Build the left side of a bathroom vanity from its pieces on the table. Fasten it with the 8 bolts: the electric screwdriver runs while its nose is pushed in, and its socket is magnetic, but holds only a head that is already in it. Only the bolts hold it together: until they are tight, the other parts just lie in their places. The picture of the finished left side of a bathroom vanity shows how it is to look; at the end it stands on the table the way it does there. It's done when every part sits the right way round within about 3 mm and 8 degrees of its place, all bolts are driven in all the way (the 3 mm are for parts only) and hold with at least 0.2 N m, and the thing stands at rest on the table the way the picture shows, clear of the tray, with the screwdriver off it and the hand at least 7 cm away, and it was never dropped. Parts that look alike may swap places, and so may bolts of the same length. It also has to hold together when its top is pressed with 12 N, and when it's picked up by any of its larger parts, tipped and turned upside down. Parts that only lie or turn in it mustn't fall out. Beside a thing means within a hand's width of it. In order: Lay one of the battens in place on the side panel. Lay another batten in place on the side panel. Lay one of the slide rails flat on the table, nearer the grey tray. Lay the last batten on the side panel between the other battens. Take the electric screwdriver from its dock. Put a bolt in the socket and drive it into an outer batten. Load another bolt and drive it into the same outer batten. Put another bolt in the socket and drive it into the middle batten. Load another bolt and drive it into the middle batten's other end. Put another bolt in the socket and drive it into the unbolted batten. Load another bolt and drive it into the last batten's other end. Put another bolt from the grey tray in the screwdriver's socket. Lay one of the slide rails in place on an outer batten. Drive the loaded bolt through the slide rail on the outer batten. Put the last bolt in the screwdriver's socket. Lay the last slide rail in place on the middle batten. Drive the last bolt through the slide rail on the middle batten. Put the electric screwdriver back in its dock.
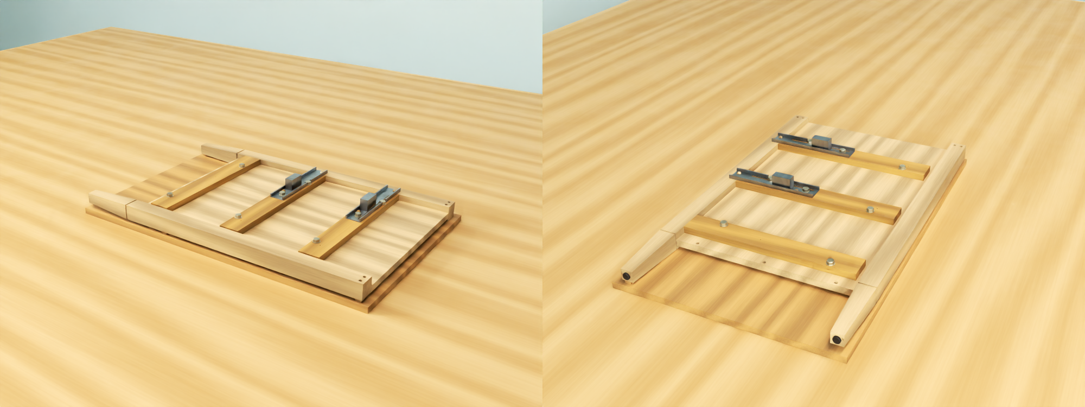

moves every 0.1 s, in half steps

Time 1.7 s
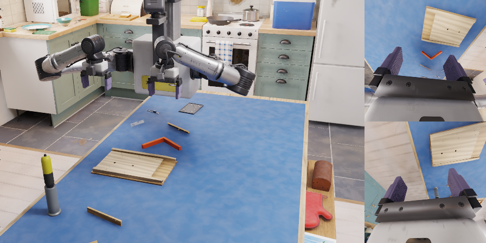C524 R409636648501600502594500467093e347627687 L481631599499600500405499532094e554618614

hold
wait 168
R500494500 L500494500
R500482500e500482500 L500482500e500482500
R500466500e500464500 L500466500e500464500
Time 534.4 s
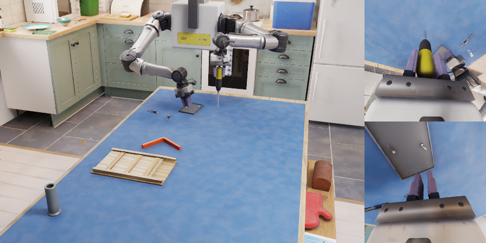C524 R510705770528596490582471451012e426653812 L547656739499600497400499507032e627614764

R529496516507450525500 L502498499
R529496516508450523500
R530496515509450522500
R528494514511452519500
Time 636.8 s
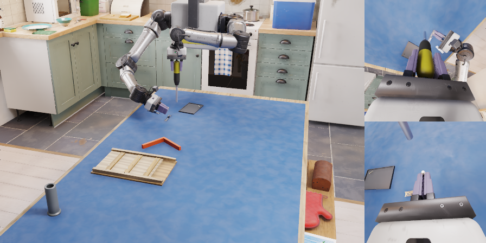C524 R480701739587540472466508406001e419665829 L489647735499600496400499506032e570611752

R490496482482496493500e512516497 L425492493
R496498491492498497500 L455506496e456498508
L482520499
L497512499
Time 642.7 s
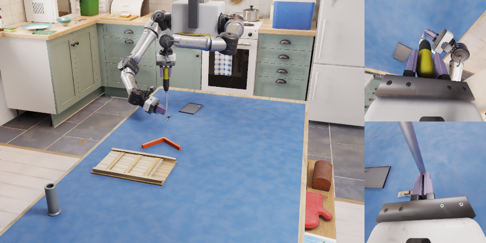C524 R478700737589534470468502405001e421667828 L478655735499600496400499507032e560614754

hold
hold
hold
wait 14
L500500500497508499500
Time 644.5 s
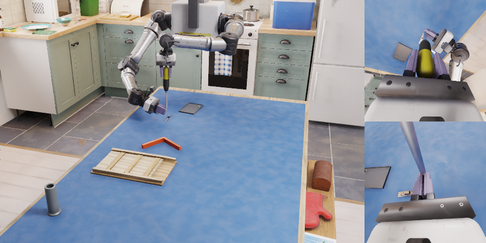C524 R478700737589534470468502405001e421667828 L478655735499600497400499507032e560614754

L501500502497518499500
L501500502498524501500
L502500499498528501500
L500500500499530498500
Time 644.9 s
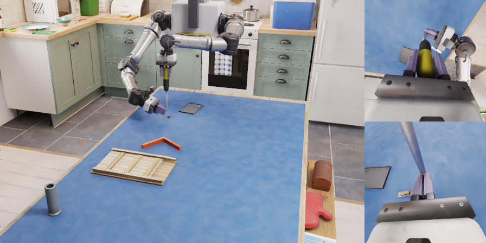C524 R479701737589534470468502405001e421667828 L478655735498600496403498523032e561614754

L498498501499532498500
L498498501499532498500e502490499
L500500500500532500500
L500498500500530500500
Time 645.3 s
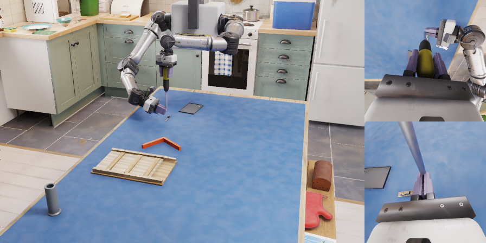C524 R478700737589534470468502405001e421668828 L478655736497600497411499546032e561613754

L500496500499528498500
L499496498499514498500
L500498500499494498500
L500498500498490501500
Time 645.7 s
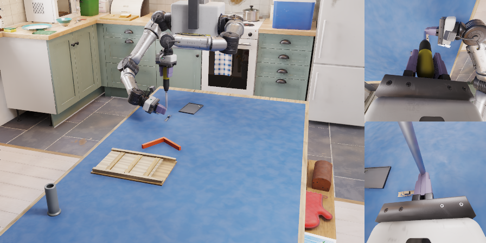C524 R478700737589534470468502405000e421668828 L478655736497600497416499554032e561613754

hold
L499498498500498500500
hold
hold
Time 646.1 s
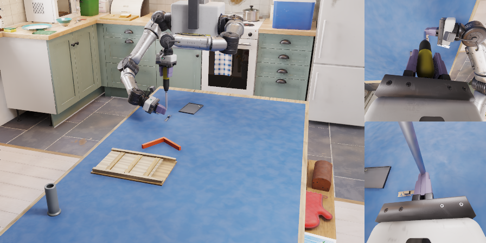C524 R478700737589534470468502405000e421668828 L478655736497600497415499552032e561613754

hold
hold
hold
hold
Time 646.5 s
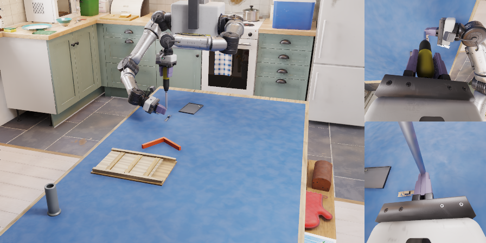C524 R478700737589534470468502405000e421668828 L478655736497600497415499552032e561613754

hold
hold
hold
hold
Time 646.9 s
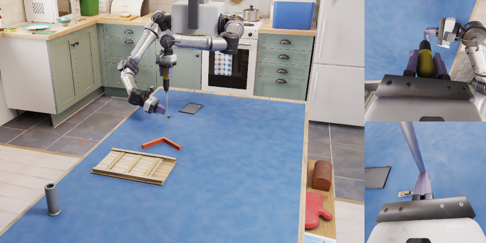C524 R478700737589534470468502405000e421668828 L478655736497600497415499552032e561613754

hold
hold
hold
hold
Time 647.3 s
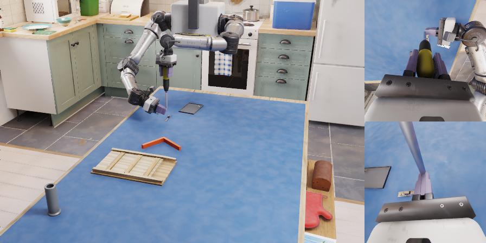C524 R478700737589534470468502405000e421668828 L478655736497600497415499552032e561613754

hold
L502498499
L501496502500496500500
L500496500500488500500
